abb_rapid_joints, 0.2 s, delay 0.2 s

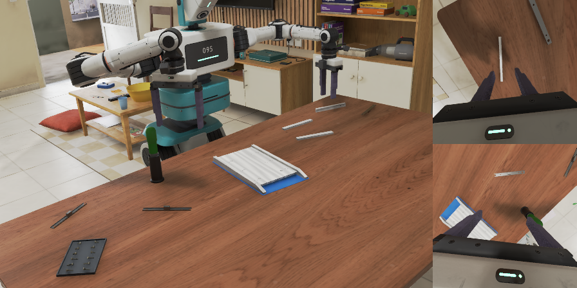R joints 110 67 -88 110 -76 106 -75, 400 -330 224, 0 0 -100, -86 -50 0, 128. L joints 100 105 -100 108 88 -90 -99, 292 547 79, 0 -1 -100, 98 -21 0, 57. Torso joints 285. Base. Camera 1553 -1097 722, -73 57 -39, 64 77 -7
T_ROB_R: MoveAbsJ [109.6,66.8,-88.4,109.5,-75.9,105.6,-75.3], vmax, fine, tool0;
T_ROB_R: g_MoveTo 128.0;
T_ROB_L: MoveAbsJ [99.9,104.9,-99.8,108.1,87.9,-90.5,-98.8], vmax, fine, tool0;
T_ROB_L: g_MoveTo 57.2;
Set_torso [284.6];
Set_base [0.0,0.0,0.0];

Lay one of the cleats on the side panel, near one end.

T_ROB_R: MoveAbsJ [109.3,66.9,-88.6,109.7,-76.1,105.3,-75.3], vmax, fine, tool0;
T_ROB_L: MoveAbsJ [102.7,106.4,-104.1,103.1,86.4,-88.9,-111.2], vmax, fine, tool0;
Set_torso [287.1];
Set_base [-0.1,0.0,0.0];
